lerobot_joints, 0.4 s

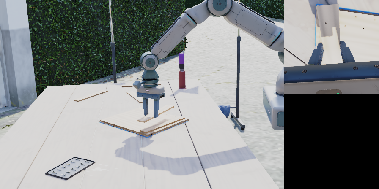R joints -8 50 5 83 -6 46 128, 645 116 73, 0 0 -100, 92 -39 0, 37. Torso joints 506. Base. Camera 373 1703 574, 18 -95 -25, -98 -18 -4
{"j1.pos": -7.8, "j2.pos": 50.3, "j3.pos": 5.4, "j4.pos": 83.4, "j5.pos": -5.7, "j6.pos": 46.3, "j7.pos": 128.0, "grip.pos": 33, "t1.pos": 505.8, "forward.pos": 0.0, "left.pos": 0.0, "turn_left.pos": 0.0}

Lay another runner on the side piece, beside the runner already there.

{"j1.pos": -6.4, "j2.pos": 54.0, "j3.pos": 2.3, "j4.pos": 79.2, "j5.pos": -2.4, "j6.pos": 46.9, "j7.pos": 134.1, "grip.pos": 24, "t1.pos": 505.8, "forward.pos": 0.0, "left.pos": 0.0, "turn_left.pos": 0.0}
